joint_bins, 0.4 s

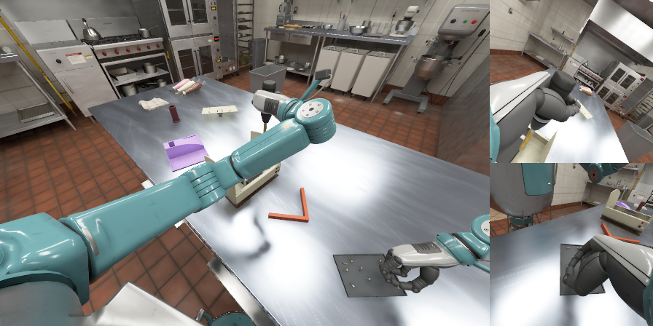R joints 44 53 -39 88 105 -97 -54, 377 -288 32, -50 3 -87, 5 100 0, 0, tips 19 41 106, 19 53 107, 7 44 64. L joints 69 -3 -46 83 -46 -111 138, 668 143 323, 94 20 -26, 19 -98 -4, 0, tips 15 -43 122, 21 -47 125, 5 -42 122. Torso joints 230. Base. Head 21 45. Camera 177 29 526, 66 26 -70, 36 -93 0

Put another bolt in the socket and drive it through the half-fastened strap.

147 115 134 127 155 119 188 0 128 128 128 128 128 128 128 128 128 128 128 128 129 128 128 127 0 128 128 128 128 128 128 128 128 128 128 128 128 128 128 128
